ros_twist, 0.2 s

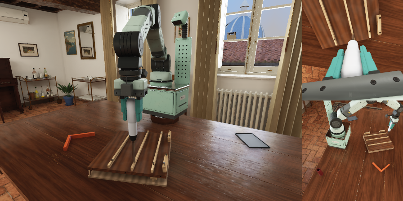R 548 195 225, -2 -1 -100, -38 93 0, 34. Camera 928 534 406, -80 -55 -24, -57 82 -1

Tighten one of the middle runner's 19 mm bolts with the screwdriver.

twist: {linear: {x: 0.000, y: 0.000, z: 0.000}, angular: {x: 0.00, y: 0.00, z: 0.00}}
gripper: {position: 0.000}
